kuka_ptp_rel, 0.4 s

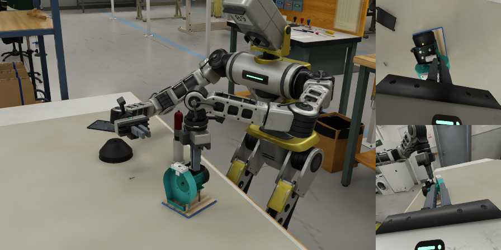R joints 39 37 -33 80 136 -61 99, 528 -107 173, 17 99 3, 99 -17 0, 10. L joints 87 26 -78 79 85 -100 -150, 515 121 143, 0 0 -100, 38 93 0, 6. Torso joints 317. Base. Camera 1278 920 724, -62 -68 -38, -74 67 1

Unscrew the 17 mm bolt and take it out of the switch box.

L: GRIP(5.5)
